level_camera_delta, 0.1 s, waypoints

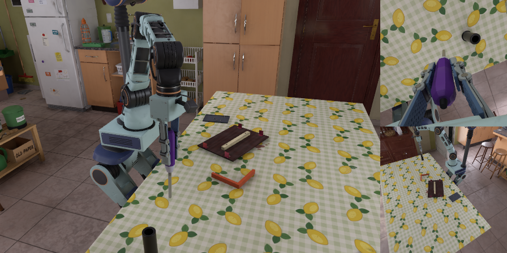R -69 435 721, -4 100 -3, -48 -5 -87, 28. Base. Camera 726, -1 43 90, 100 3 0

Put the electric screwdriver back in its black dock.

R442506394500500499473 B500500500
